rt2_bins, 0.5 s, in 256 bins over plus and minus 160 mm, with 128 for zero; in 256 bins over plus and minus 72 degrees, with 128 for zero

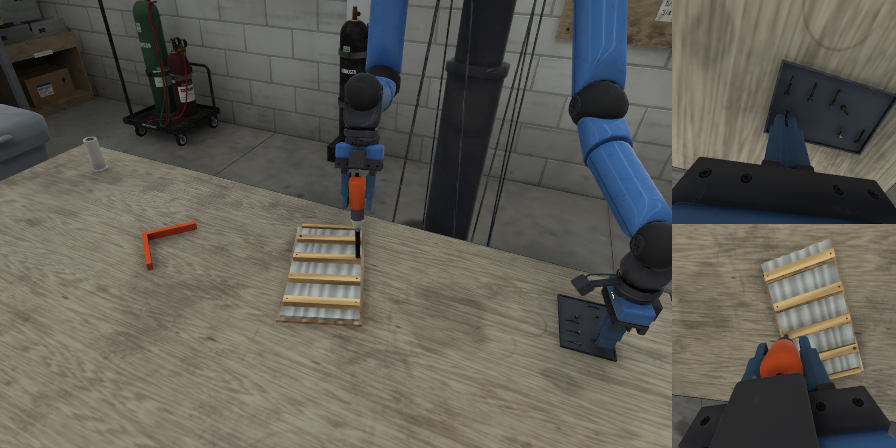R 522 -105 174, 33 11 -94, 25 -97 -3, 39. L 542 411 28, 0 -1 -100, -99 -17 0, 2. Base. Camera 1239 183 665, -74 -35 -58, -43 90 1

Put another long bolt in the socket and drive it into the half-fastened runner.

0 127 96 123 158 128 129 252 117 58 146 97 126 123 254 128 128 128
